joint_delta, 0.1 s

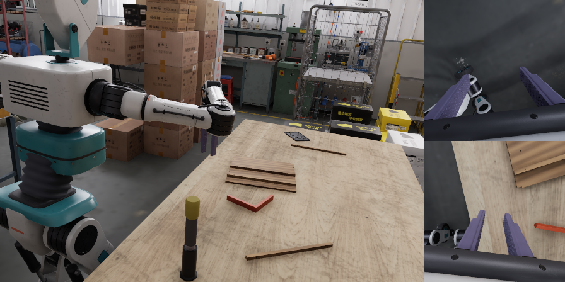R joints 72 66 -68 103 -96 96 45, 447 -364 144, 1 0 -100, -17 -98 0, 38. L joints 61 69 -50 118 87 -106 120, 385 331 177, -1 -1 -100, 97 -26 -1, 100. Torso joints 341. Base. Camera -754 -933 678, 85 39 -35, 44 -89 7

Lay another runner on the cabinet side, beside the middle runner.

R494527504512506495499500 L506475495493489494501500 B443503435
